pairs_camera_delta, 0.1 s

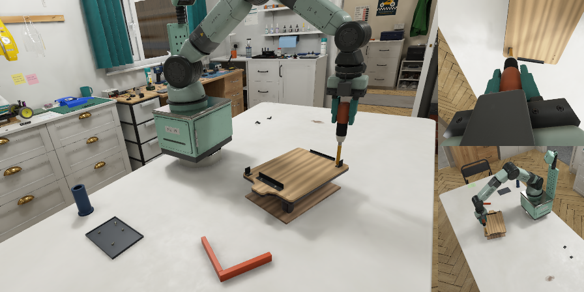R 360 -78 770, 8 91 41, -83 -17 54, 34. Camera 517, -8 -91 -41

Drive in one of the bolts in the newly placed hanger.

position x=-1 y=-6 z=-1 rotation rx=+0.3 ry=+3.2 rz=+1.4 grip=-10
